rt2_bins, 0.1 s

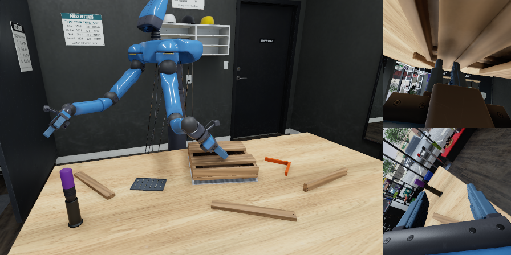R 762 226 983, 52 82 -22, 57 -53 -63, 70. L 152 798 878, -61 40 -68, -55 -83 0, 18. Base. Camera 873 1474 1317, -59 -75 -30, -79 62 -1

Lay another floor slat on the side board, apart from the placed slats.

0 128 128 128 128 128 128 65 128 128 126 128 128 128 207 128 128 128
